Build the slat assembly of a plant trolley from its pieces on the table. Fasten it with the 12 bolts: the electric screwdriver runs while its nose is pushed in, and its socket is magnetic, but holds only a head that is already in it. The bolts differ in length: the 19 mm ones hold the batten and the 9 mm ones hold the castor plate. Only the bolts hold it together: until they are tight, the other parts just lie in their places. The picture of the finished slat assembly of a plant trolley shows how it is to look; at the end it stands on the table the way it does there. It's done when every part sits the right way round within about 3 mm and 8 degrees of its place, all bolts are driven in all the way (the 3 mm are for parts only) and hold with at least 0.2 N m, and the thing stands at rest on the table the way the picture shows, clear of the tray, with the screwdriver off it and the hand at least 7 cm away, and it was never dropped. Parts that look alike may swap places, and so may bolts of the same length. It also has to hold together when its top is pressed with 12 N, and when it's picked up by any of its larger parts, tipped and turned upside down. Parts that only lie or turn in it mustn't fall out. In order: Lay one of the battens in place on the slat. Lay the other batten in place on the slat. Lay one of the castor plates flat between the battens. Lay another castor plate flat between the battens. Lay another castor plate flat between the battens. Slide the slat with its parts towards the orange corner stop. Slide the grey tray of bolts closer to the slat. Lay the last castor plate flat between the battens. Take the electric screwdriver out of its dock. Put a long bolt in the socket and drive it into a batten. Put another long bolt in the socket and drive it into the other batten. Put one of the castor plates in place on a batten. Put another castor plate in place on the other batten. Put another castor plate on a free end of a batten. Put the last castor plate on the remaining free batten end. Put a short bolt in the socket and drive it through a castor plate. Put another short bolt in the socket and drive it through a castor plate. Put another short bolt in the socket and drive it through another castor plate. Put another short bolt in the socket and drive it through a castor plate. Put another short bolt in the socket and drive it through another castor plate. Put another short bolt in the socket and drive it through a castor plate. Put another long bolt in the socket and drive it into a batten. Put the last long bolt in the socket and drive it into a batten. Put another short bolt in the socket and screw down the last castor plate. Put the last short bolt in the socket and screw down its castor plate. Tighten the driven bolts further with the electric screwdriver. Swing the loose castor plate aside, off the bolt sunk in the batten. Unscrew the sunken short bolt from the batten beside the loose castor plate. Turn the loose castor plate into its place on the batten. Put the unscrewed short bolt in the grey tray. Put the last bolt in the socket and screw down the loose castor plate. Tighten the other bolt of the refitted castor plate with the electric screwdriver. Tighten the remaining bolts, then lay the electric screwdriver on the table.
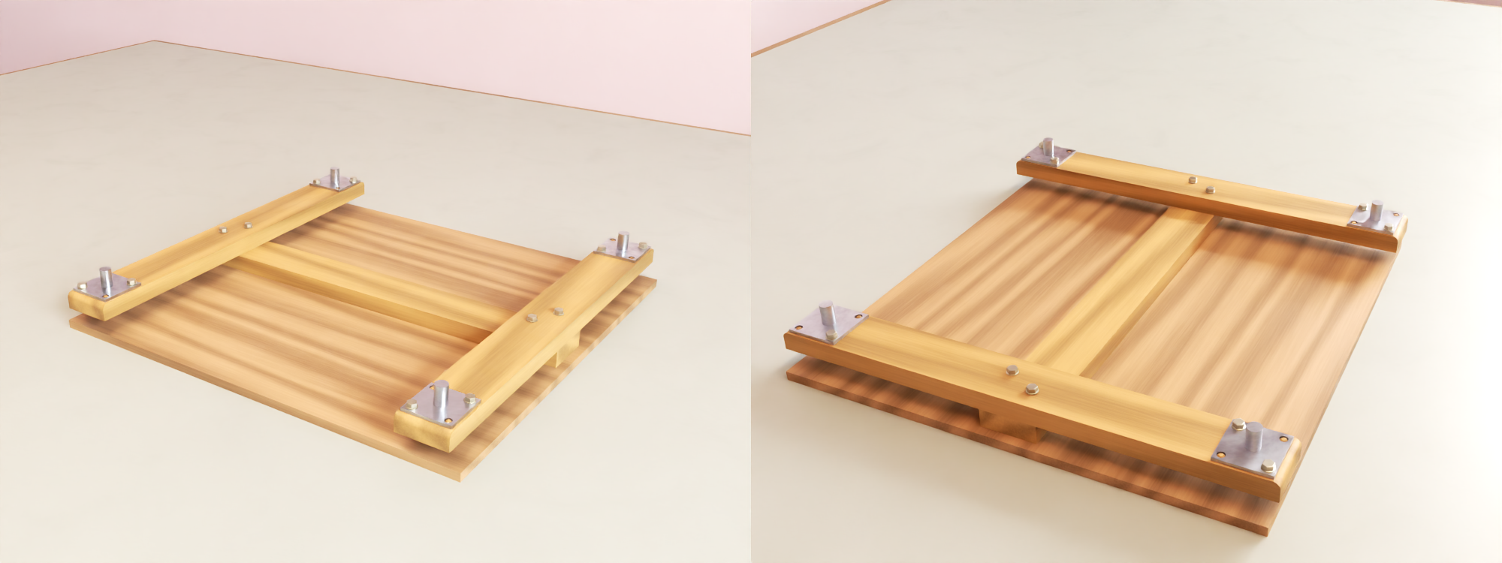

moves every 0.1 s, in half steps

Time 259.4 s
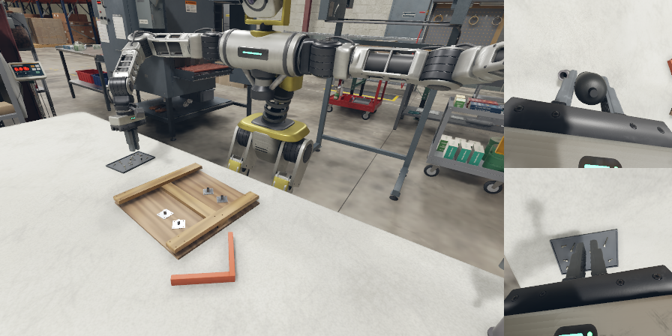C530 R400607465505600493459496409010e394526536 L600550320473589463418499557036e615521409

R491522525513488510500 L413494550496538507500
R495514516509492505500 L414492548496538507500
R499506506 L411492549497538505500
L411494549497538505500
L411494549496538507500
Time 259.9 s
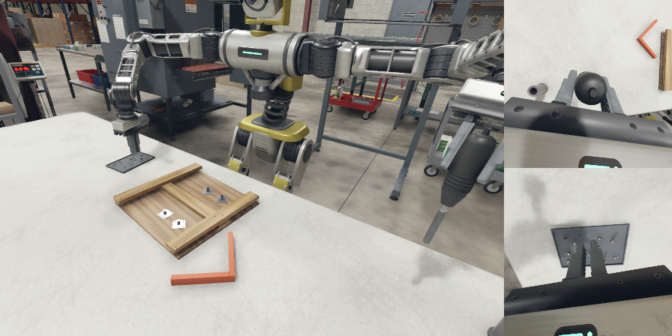C530 R399611469500600500465500406010e394526534 L577548333458586472442498582036e620520415

R500500500 L413494550496536507500
L414494552496536507500
L414494552496538507500
L415496551496538507500
L414496548495538504500
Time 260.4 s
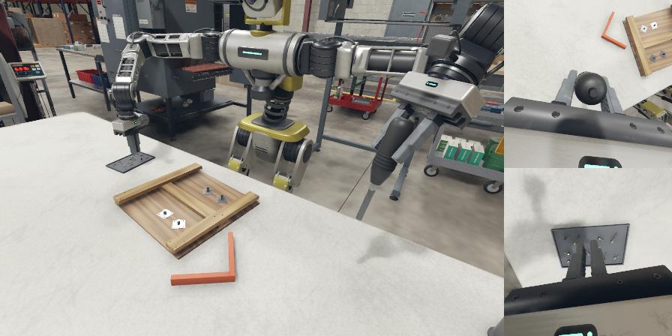C530 R399611469500600500465500406010e394526534 L555547346446583485473499596036e619520415

L415494546495536504500
L417494547496536507500
L416494549496538507500
L415496551497538505500
L414498552497536505500
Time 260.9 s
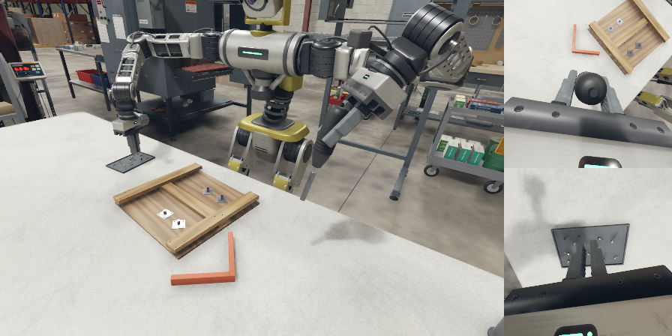C530 R399611469500600500465500406010e394526534 L534547358440580500503503600036e614522408

L415500553494536506500e470502465
L416500552494536506500
L418502553497536505500e459502460
Re500506500 L419506551497536505500
L421504552496538507500e450506460
